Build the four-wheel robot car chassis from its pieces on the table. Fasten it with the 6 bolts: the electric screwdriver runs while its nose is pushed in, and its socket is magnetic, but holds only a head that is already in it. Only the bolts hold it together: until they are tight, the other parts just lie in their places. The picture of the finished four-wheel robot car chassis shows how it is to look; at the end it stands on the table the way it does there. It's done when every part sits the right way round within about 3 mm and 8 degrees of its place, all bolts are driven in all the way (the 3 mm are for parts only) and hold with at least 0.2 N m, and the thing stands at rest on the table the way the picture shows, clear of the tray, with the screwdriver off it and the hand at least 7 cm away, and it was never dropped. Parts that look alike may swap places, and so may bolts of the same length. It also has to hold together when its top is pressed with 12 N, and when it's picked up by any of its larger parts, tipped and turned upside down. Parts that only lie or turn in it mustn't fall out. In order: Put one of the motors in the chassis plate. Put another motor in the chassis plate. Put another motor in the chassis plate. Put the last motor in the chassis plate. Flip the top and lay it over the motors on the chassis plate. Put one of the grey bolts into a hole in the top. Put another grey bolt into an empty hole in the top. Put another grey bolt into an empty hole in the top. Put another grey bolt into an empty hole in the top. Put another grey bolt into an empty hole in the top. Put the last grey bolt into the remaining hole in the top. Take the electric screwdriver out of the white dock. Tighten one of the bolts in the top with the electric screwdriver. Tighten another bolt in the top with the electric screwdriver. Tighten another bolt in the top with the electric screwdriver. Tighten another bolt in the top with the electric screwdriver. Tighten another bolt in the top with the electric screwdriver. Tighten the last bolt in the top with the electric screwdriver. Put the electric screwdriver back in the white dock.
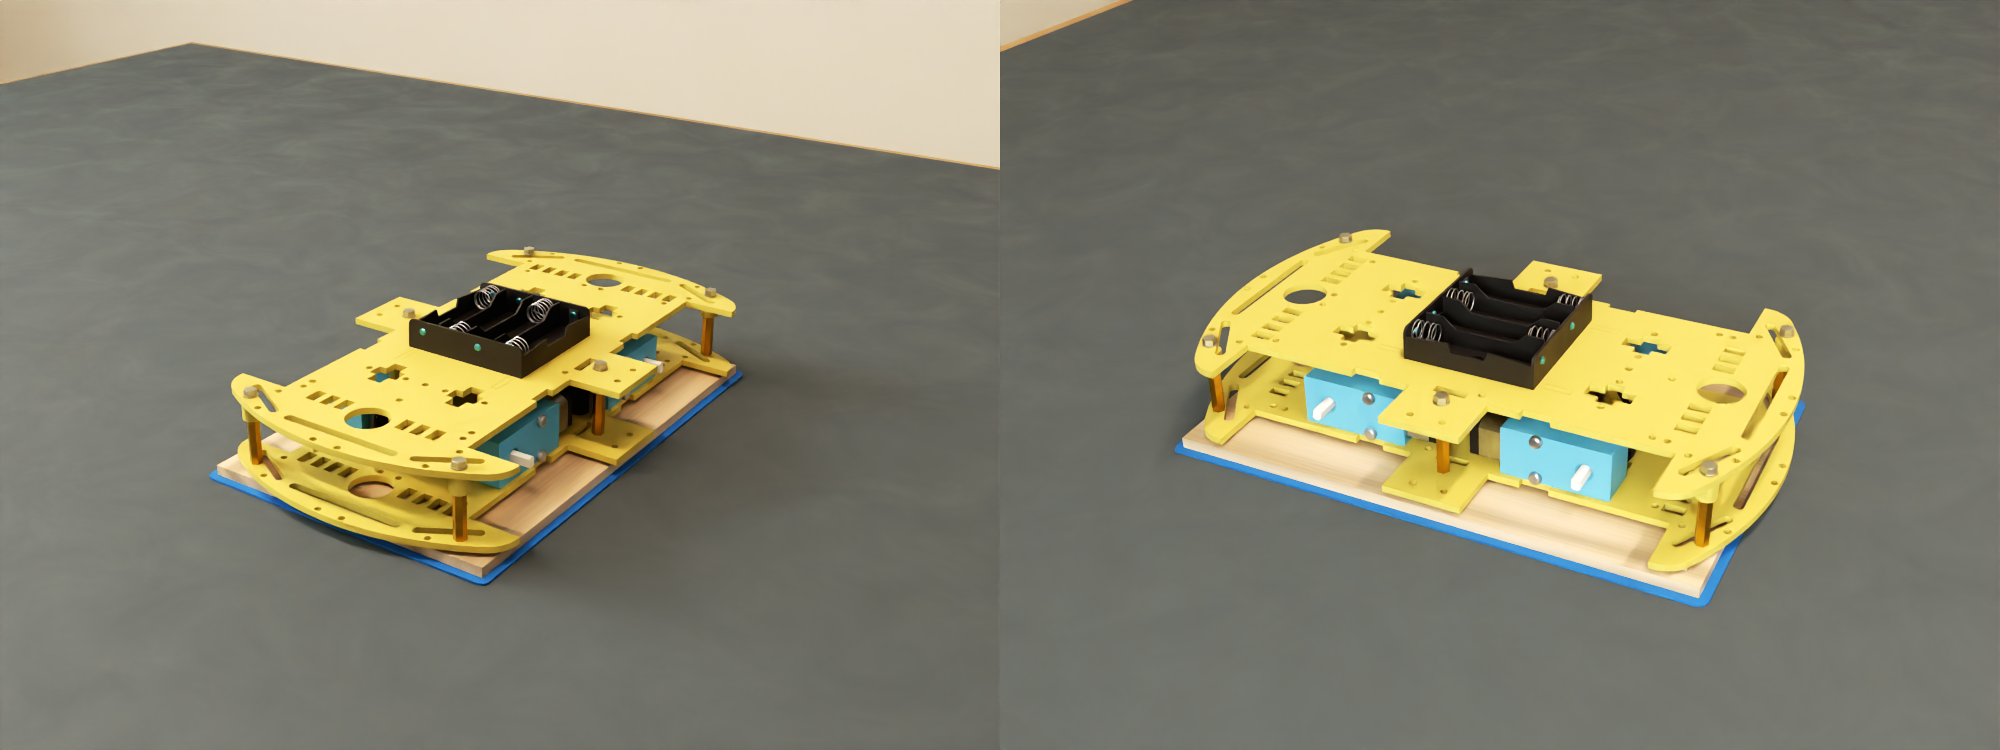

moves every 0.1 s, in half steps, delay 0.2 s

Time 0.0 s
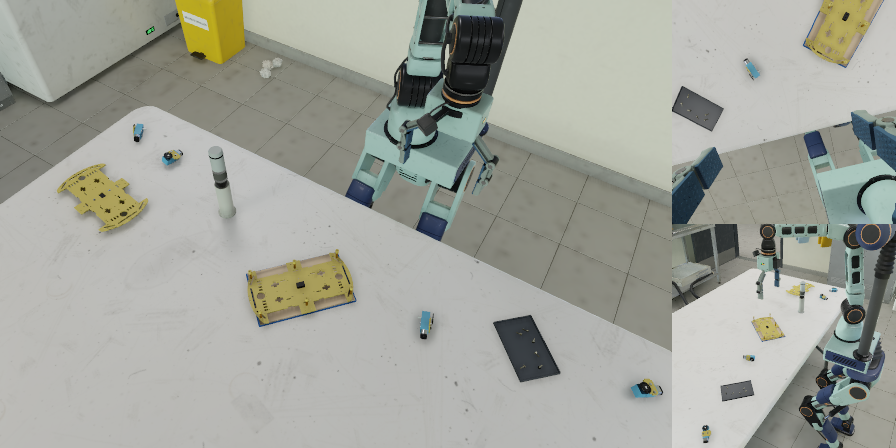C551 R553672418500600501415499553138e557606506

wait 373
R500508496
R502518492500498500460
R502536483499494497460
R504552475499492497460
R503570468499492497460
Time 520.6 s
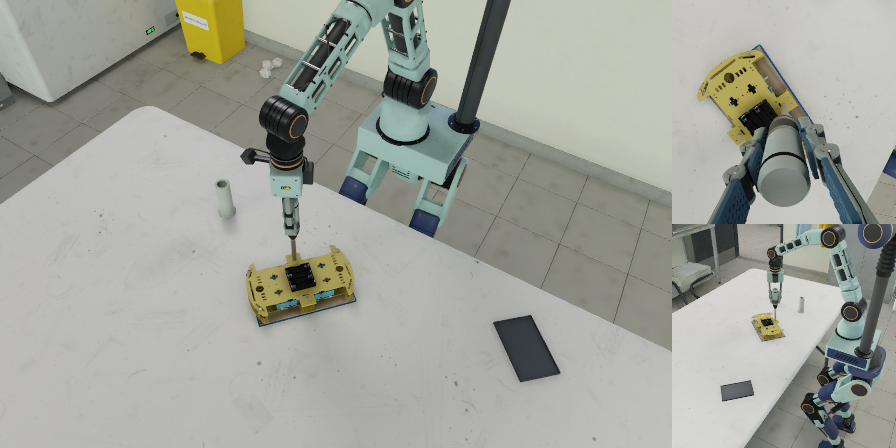C551 R481719428502600501504499600034e530614491

R501510503
hold
hold
hold
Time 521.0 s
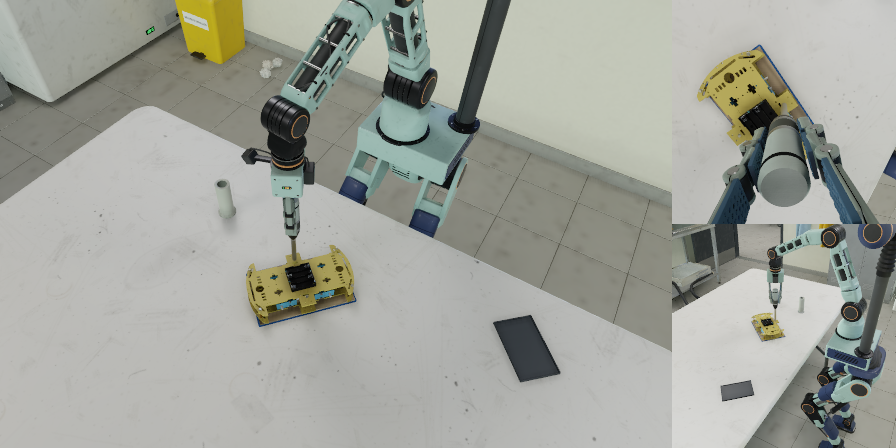C551 R481719428501600500504500600034e530614492

R499512502
hold
hold
hold
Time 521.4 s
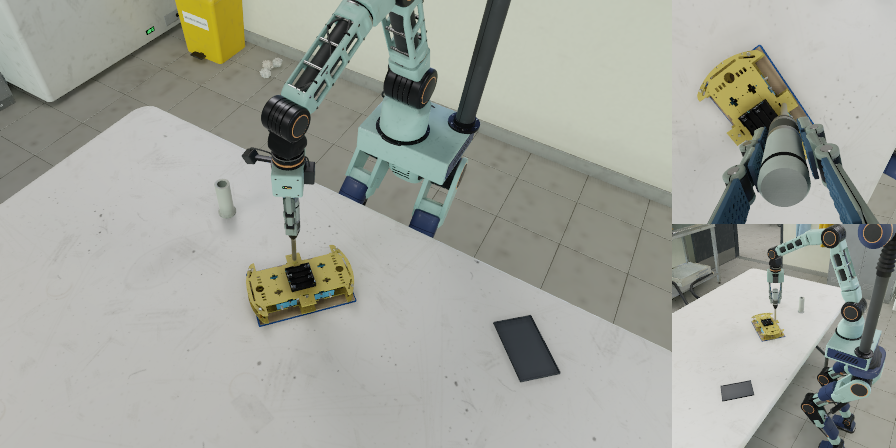C551 R481719428501600500504500600034e530614492

R502514501
hold
hold
R499514502
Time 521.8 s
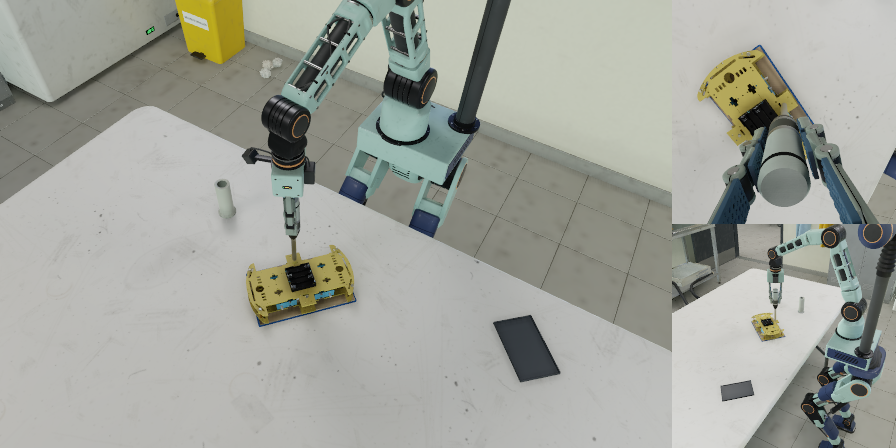C551 R481719428501600500504500600034e530614492

R499516502
hold
hold
hold
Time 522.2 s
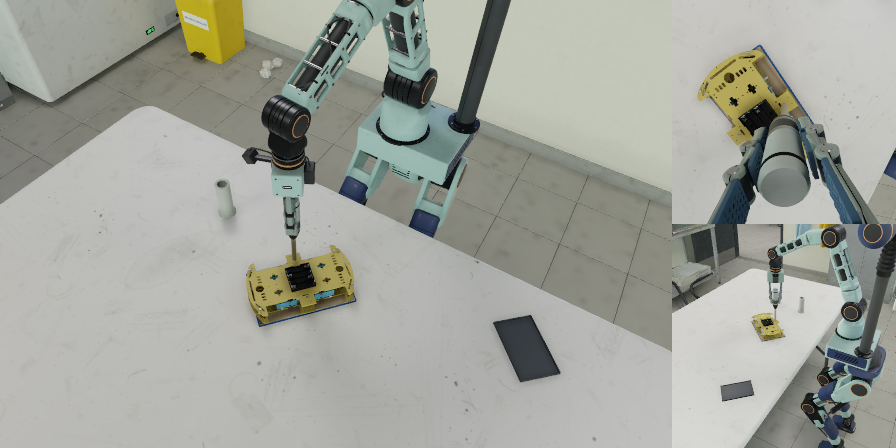C551 R481719428501600500504500600034e530614492

hold
hold
R500518500
hold
hold
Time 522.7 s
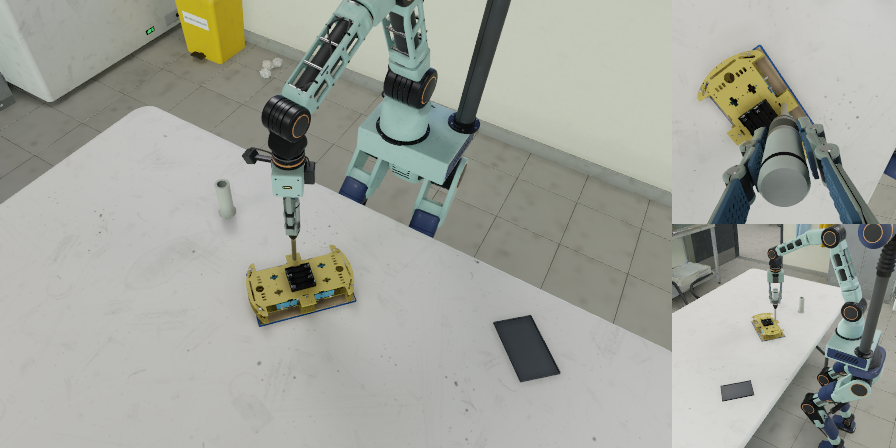C551 R481719428501600500504500600034e530614492

R501520503
hold
R499520502
hold
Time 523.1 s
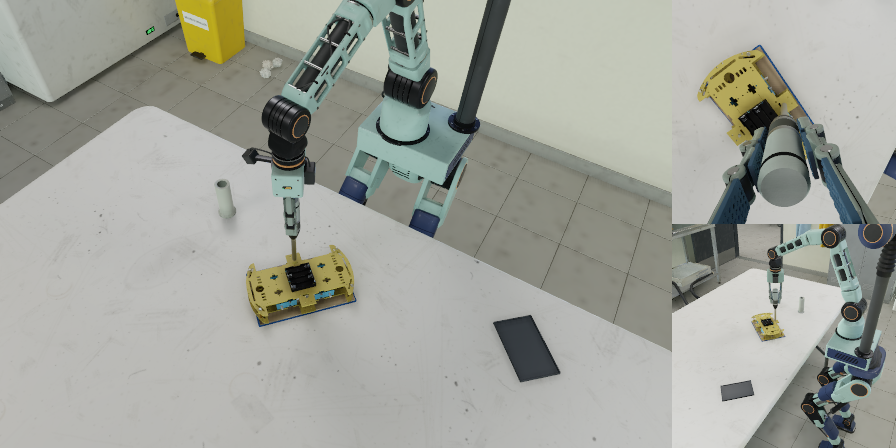C551 R481719428501600500504500600034e530614492

R500522500
hold
hold
hold
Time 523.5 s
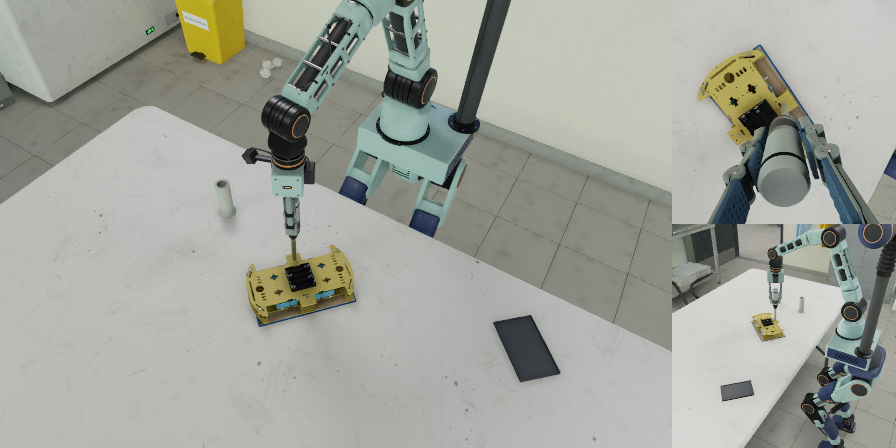C551 R481719428501600500504500600034e530614492

hold
hold
hold
hold
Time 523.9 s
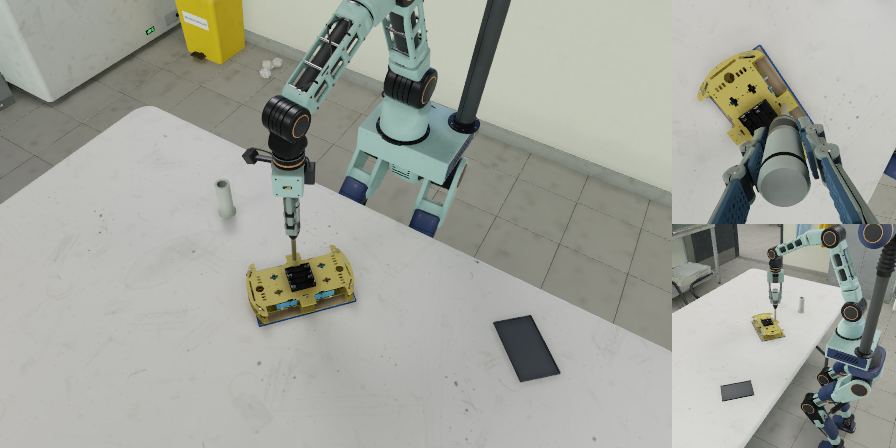C551 R481719428501600501504499600034e530614492

hold
hold
hold
hold
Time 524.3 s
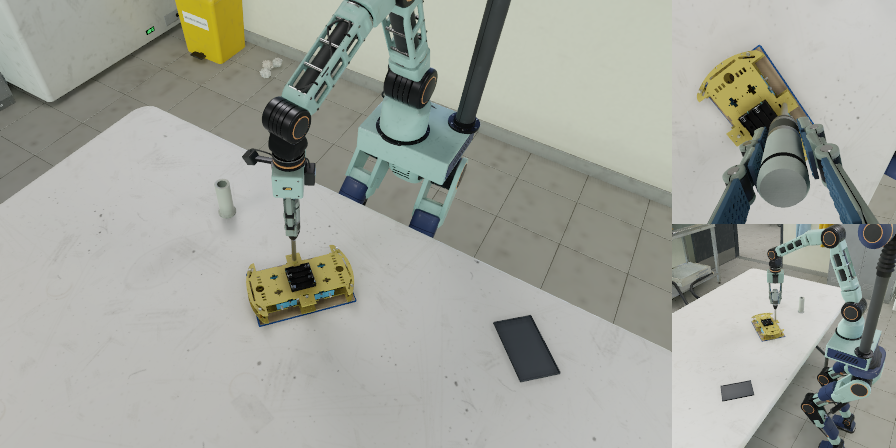C551 R481720428501600501504499600034e530614492

hold
hold
hold
hold
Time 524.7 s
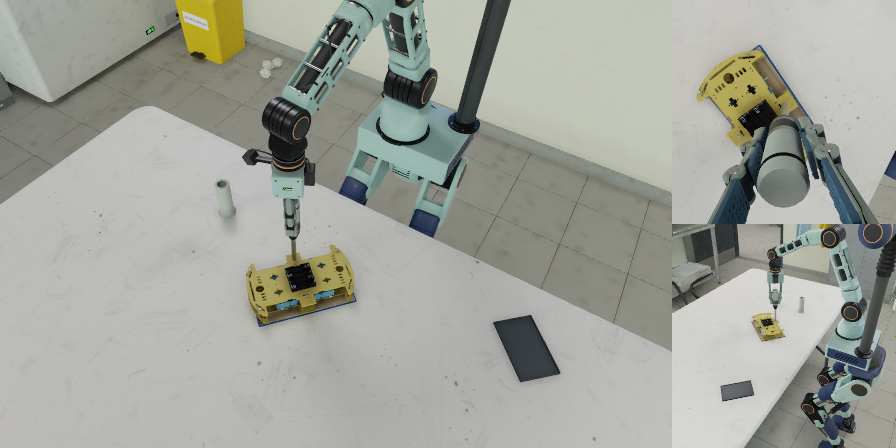C551 R481720428501600501504499600034e530614492

hold
hold
hold
hold
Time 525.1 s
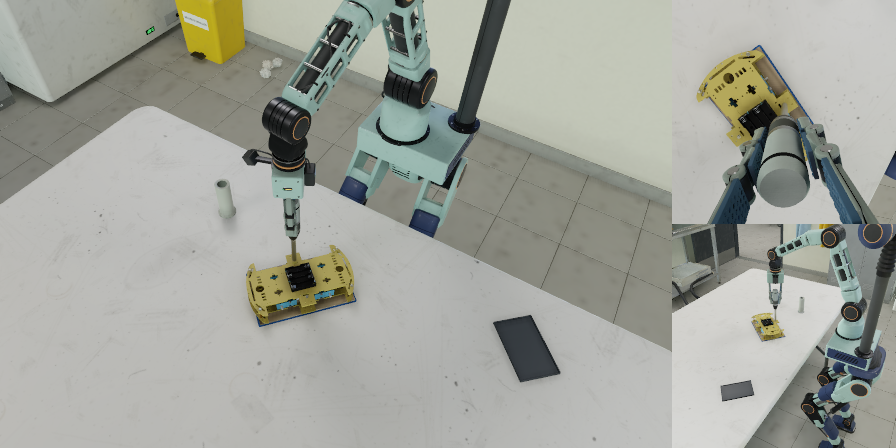C551 R481720428501600501504499600034e530614492

hold
hold
hold
hold
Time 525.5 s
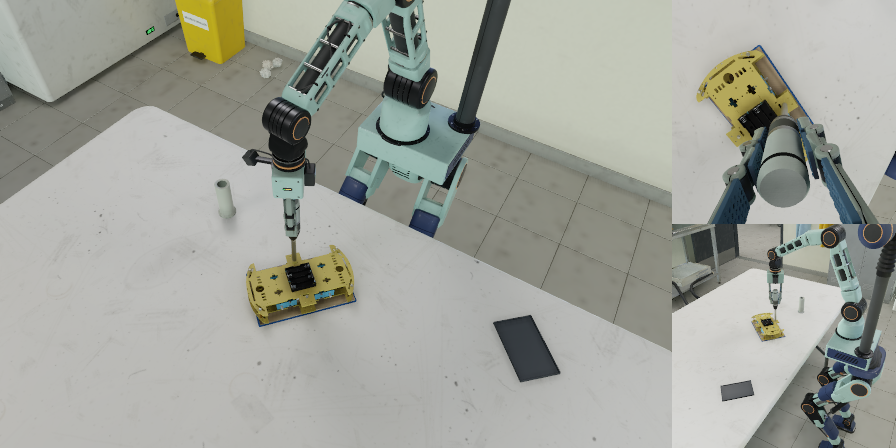C551 R481720428501600501504499600034e530614492

R500512500
R499508502
R499504502
R499500502
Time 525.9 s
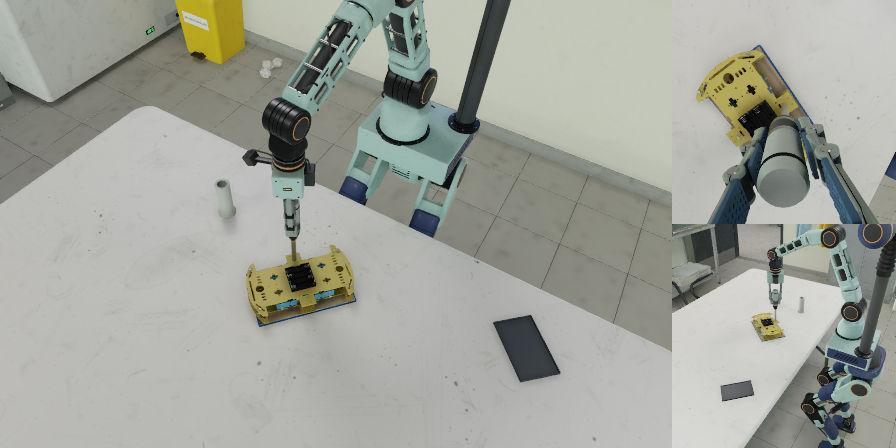C551 R481720428501600501504499600034e530614492

R500500500
hold
R502506501
R501510503
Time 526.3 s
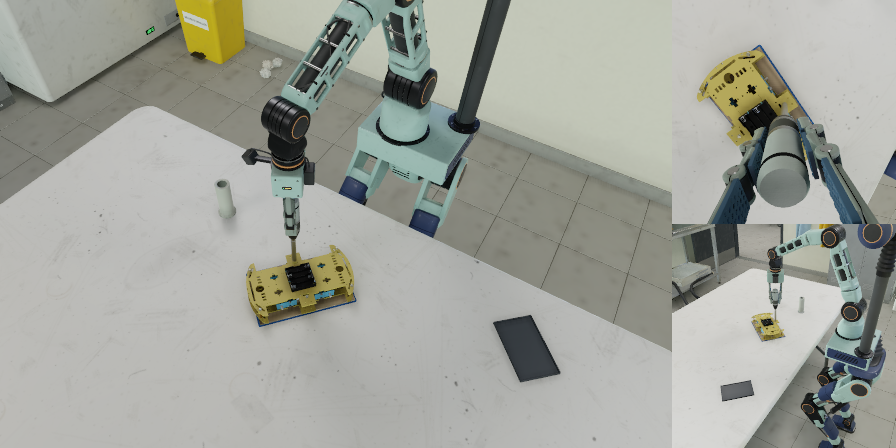C551 R481719428501600501504499600034e530614492

R501510503
R499512502
R500512500
R500512500
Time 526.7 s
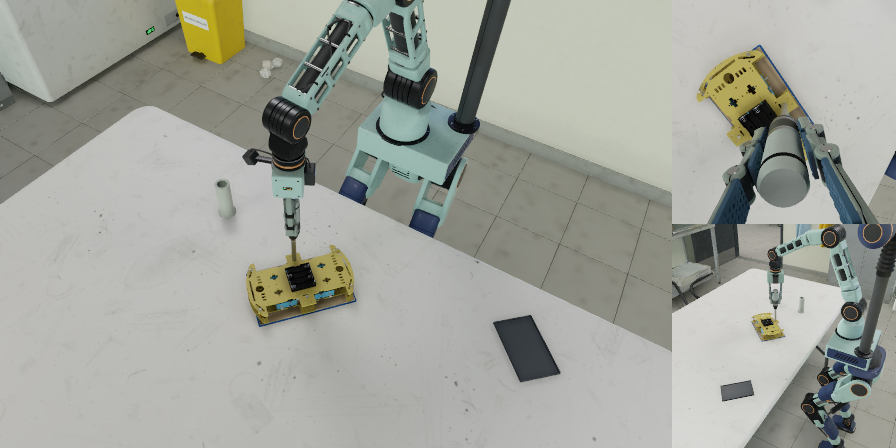C551 R481720428501600500504500600034e530614492

R500512500
hold
hold
hold
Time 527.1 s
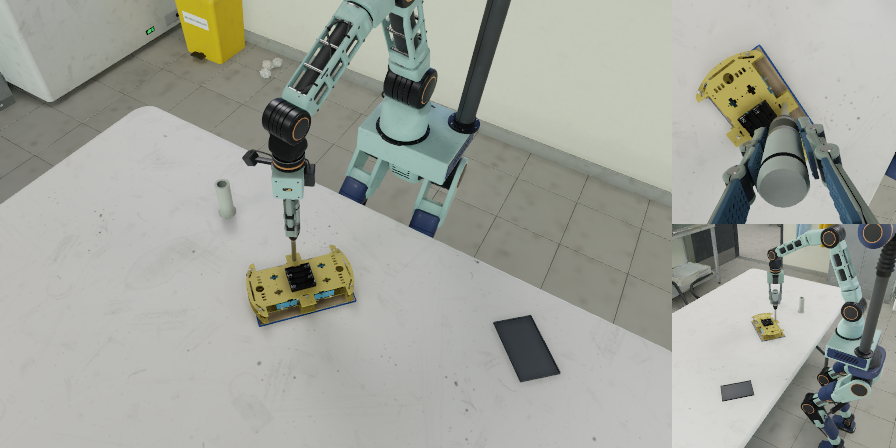C551 R481720428501600501504499600034e530614491

hold
hold
hold
hold
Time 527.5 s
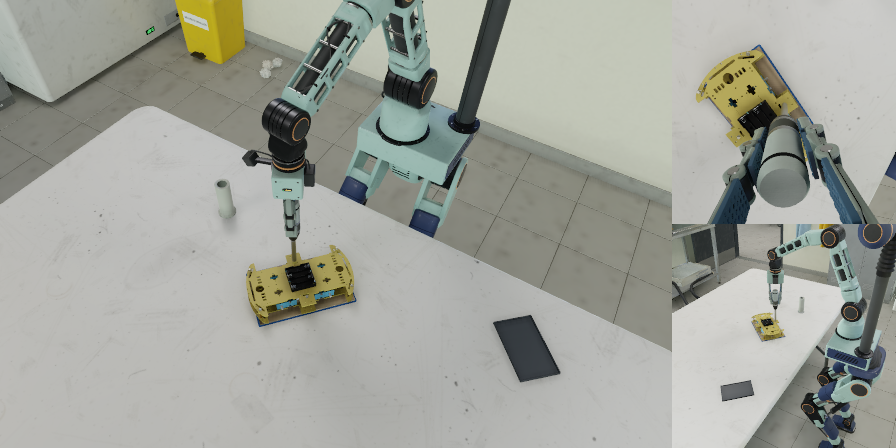C551 R481720428501600501504499600034e530614491

hold
hold
hold
hold
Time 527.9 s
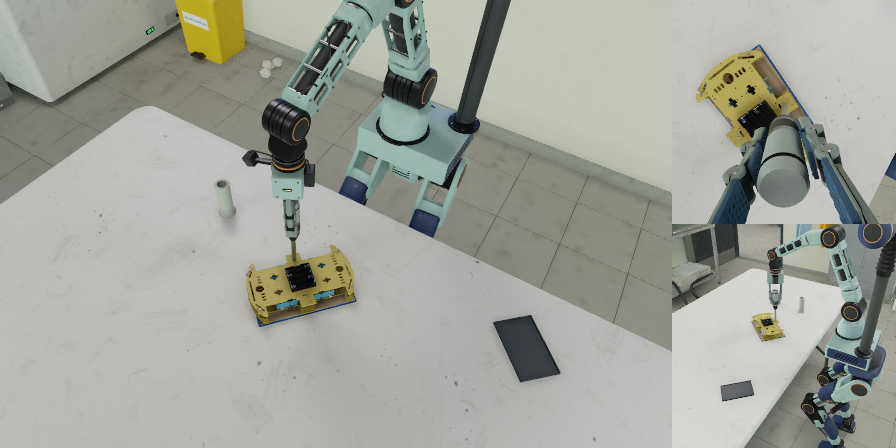C551 R481720428501600501504499600034e530614491

hold
hold
hold
hold
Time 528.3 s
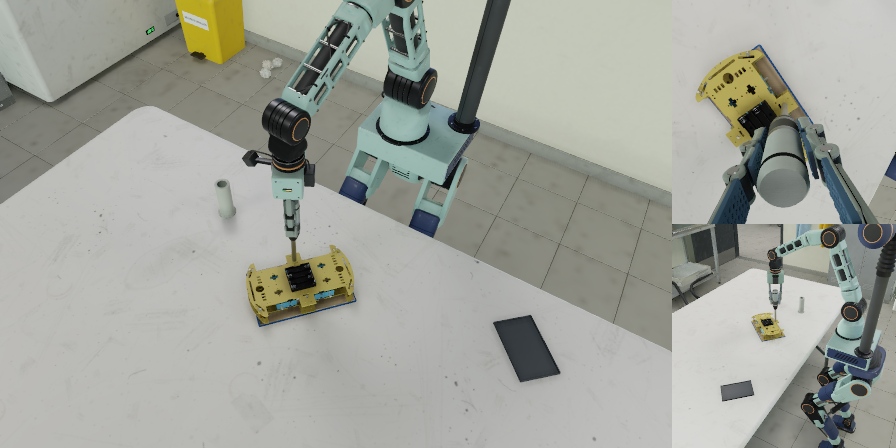C551 R481720428501600501503499600034e530614491

hold
hold
hold
hold
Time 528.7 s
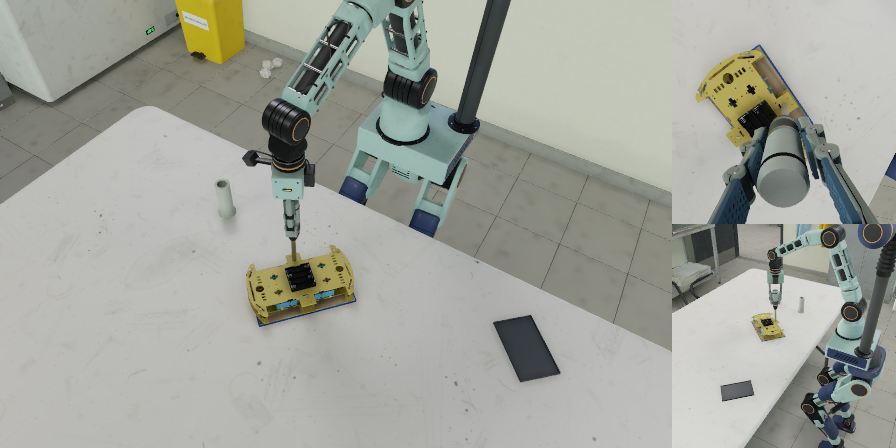C551 R481720428501600501504499600034e530614491

hold
hold
hold
hold
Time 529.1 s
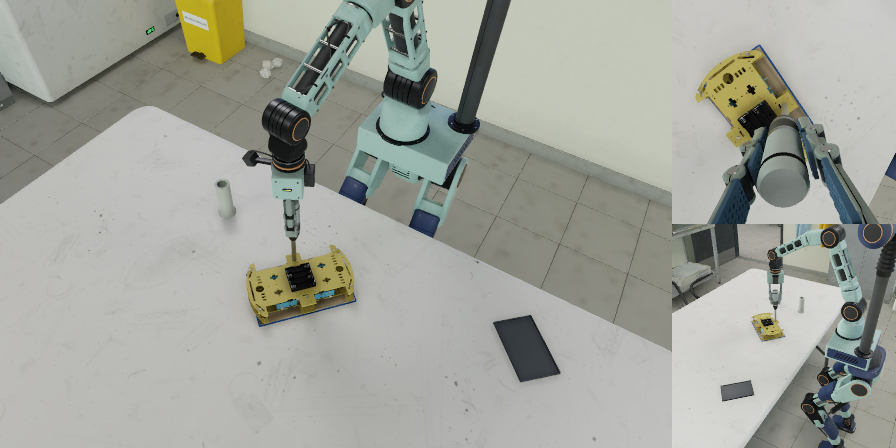C551 R481720428501600501504499600034e530614491

hold
hold
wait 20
R501506503
R502500501
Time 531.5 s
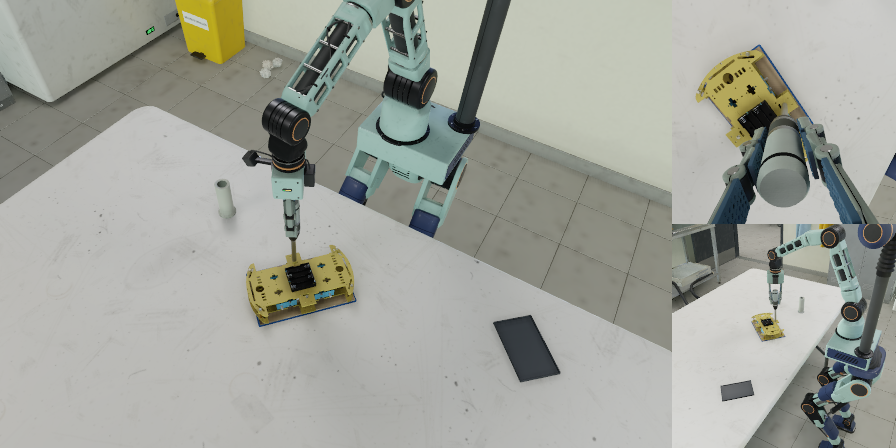C551 R481720428501600501504499600034e530614491

R502494501
R502486501
R507478504
R520472509
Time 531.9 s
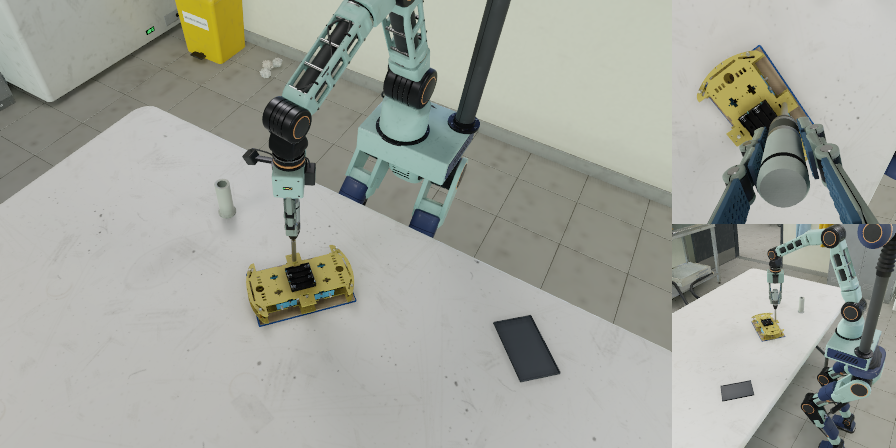C551 R481719428500600501504499600034e531614492

R536478512
R556486518
R573492525
R575498526
